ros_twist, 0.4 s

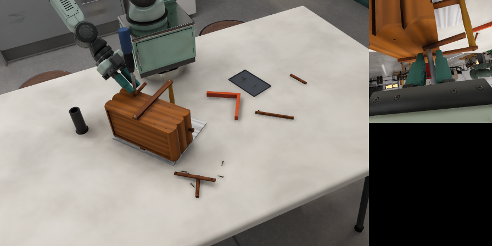R 299 -193 188, 61 41 -68, -56 83 0, 22. Camera 1240 -337 920, -67 22 -70, 39 92 -8

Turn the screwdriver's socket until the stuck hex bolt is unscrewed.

twist: {linear: {x: 0.000, y: 0.000, z: 0.000}, angular: {x: 0.00, y: 0.00, z: 0.00}}
gripper: {position: 0.000}
